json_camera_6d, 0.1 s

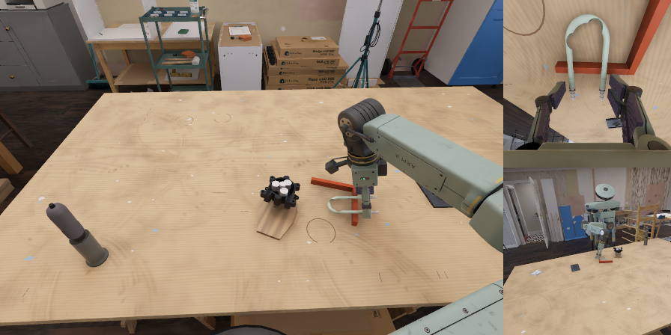R 298 87 646, 31 75 58, 26 -66 71, 72. Base. Camera 553, 0 -73 -68
{"arm": {"position": [0.298, 0.087, 0.646], "rotation": [-0.916, 0.068, 0.395, 0.257, -0.656, 0.710], "gripper": 0.072}, "base": [0.000, 0.000, 0.000]}

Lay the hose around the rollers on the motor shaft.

{"arm": {"position": [0.298, 0.087, 0.646], "rotation": [-0.916, 0.068, 0.395, 0.257, -0.656, 0.710], "gripper": 0.052}, "base": [0.000, 0.000, 0.000]}
